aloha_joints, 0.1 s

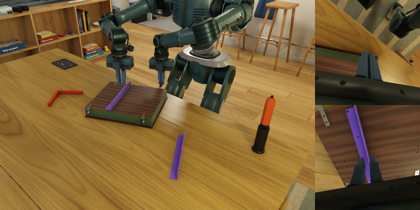R joints 68 26 -74 91 -110 96 -144, 480 -98 123, 0 0 -100, -42 91 0, 11. L joints 88 6 -113 113 -102 69 134, 282 -27 70, -1 0 -100, -42 91 0, 2. Torso joints 393. Base. Camera 1190 725 661, -65 -55 -52, -65 76 0
[1.529, 0.101, -1.979, 1.972, -1.774, 1.210, 2.344, 0.02, 1.189, 0.459, -1.292, 1.588, -1.913, 1.676, -2.510, 0.10, 0.393, 0.000, 0.000, 0.000]

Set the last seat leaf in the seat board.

[1.517, 0.099, -1.989, 1.964, -1.790, 1.201, 2.345, 0.00, 1.189, 0.460, -1.292, 1.588, -1.913, 1.676, -2.510, 0.10, 0.393, 0.000, 0.000, 0.000]
